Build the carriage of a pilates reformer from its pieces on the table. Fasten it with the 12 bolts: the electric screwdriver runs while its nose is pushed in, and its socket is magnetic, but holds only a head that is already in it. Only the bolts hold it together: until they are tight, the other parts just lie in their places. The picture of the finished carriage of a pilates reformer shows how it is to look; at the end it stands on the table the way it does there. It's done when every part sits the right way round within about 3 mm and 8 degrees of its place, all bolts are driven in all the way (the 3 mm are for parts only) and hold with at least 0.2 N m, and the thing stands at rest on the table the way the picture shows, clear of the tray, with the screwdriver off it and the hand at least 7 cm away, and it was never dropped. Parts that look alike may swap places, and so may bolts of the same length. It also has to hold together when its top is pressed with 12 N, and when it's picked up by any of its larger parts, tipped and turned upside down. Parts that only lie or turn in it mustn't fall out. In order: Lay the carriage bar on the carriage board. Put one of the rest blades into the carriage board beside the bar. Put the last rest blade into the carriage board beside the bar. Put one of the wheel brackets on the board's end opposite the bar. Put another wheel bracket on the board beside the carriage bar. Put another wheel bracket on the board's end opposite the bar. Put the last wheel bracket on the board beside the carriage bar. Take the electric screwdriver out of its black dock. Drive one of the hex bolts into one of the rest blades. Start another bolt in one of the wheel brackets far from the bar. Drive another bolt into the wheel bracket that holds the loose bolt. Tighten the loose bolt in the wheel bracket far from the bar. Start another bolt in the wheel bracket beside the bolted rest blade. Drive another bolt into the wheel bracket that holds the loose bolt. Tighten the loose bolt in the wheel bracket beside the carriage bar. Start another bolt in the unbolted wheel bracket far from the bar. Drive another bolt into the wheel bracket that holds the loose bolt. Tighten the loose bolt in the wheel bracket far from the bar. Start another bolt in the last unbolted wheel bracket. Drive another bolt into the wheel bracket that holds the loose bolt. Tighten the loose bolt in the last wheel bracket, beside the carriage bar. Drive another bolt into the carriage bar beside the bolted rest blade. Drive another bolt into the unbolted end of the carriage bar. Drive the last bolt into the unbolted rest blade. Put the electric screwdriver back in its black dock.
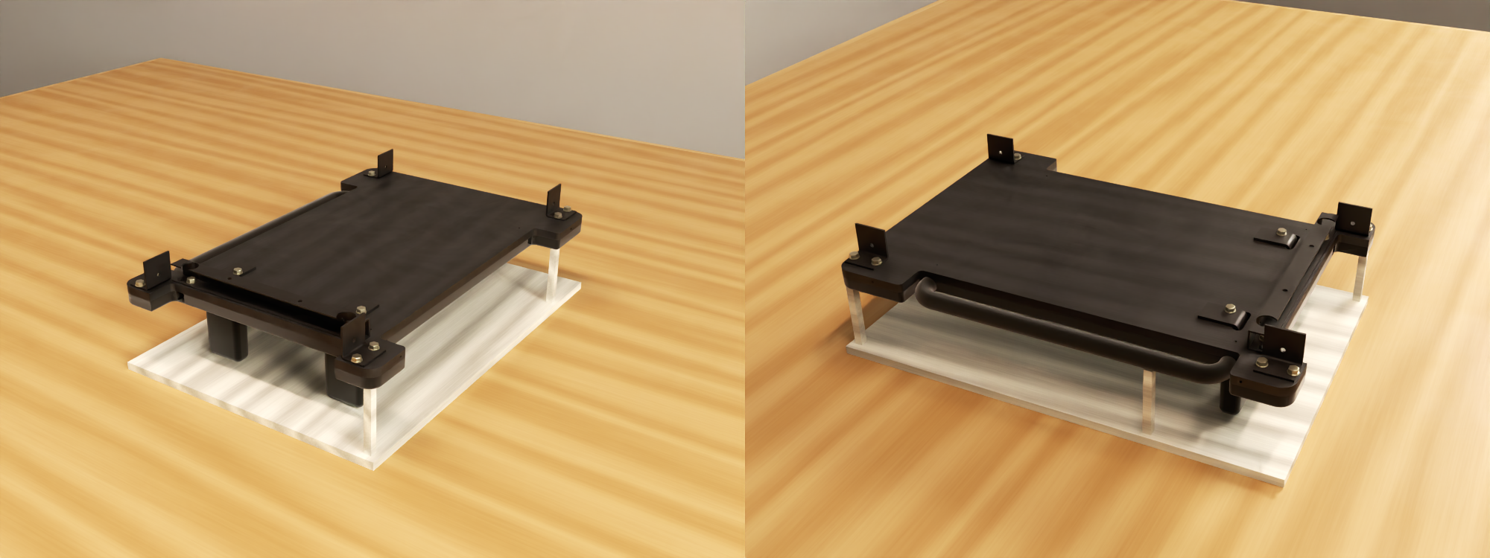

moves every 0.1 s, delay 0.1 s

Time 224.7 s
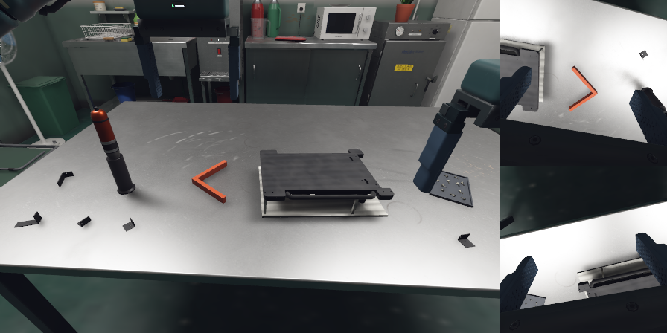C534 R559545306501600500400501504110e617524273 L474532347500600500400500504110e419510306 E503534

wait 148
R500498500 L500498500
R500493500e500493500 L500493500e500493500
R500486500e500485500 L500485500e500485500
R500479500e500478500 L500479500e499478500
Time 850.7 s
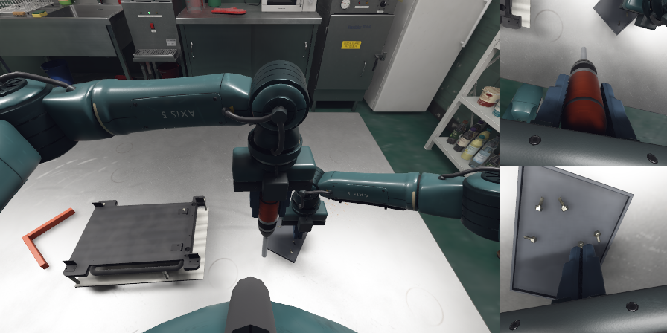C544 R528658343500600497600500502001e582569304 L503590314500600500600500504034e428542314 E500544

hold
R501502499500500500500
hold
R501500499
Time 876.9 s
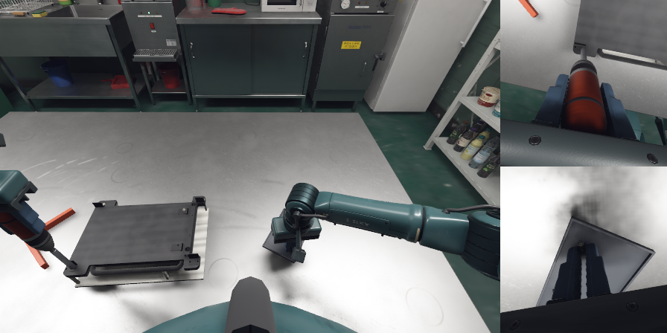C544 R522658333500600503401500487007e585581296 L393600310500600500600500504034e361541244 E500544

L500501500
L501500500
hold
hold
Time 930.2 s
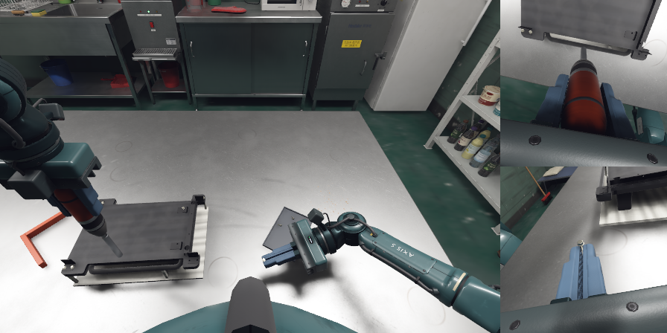C544 R502637315407526474473499596002e594598270 L431586312500600501600500504034e369542272 E500544

L552501501
L552501500
L552500500
L552499501
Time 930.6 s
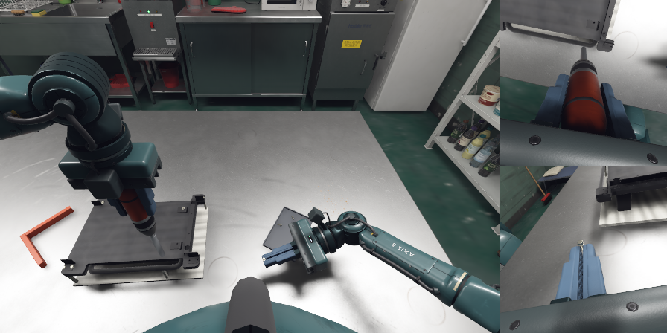C544 R502638315407525474473499596002e594598270 L453587312500600500600500504034e382544291 E500544

L553499502
L552499503e545496532
L552499502
L551499501
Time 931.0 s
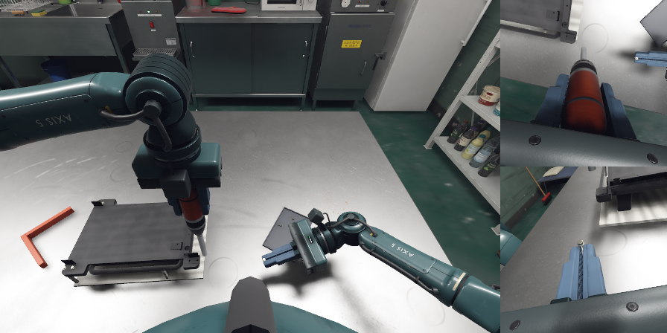C544 R502639315407525474473499596002e593599270 L476588313500600501600500504034e402544306 E500544

L550500500
L550499500
L544499500
L533499500
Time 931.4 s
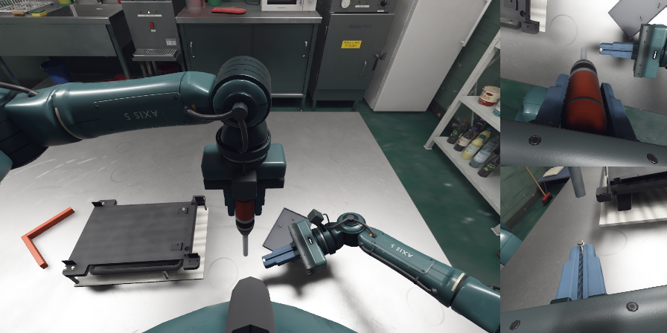C544 R502639315407525474473499596002e593599270 L497588313500600501600500504034e423544313 E500544

L521500500
L510499500
hold
hold
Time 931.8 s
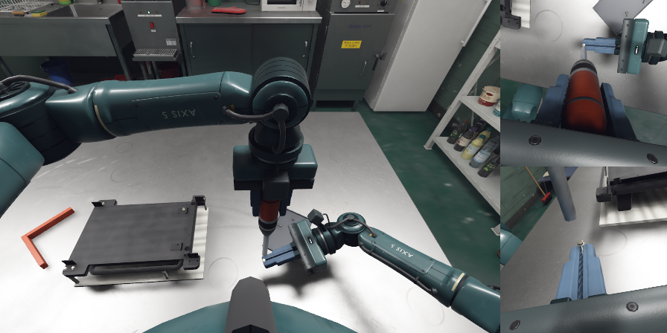C544 R502639315407525474473499596002e593599270 L503589313500600501600500504034e428543314 E500544

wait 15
L500499500
hold
hold
hold
hold
hold
L500499500
hold
L500500500
L500504500
L500509500
